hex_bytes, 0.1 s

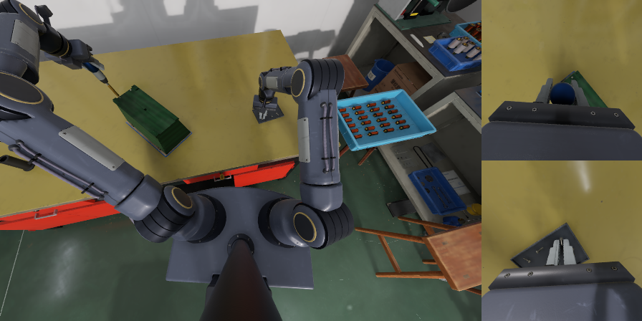R 116 695 550, 0 100 0, -99 0 14, 7. L -557 427 567, -7 88 47, 99 1 13, 36. Base. Camera 1470, 0 92 39, 100 0 0

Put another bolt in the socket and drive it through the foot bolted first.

800800800800800800EC77FC7FB80E800800800FF9800800800
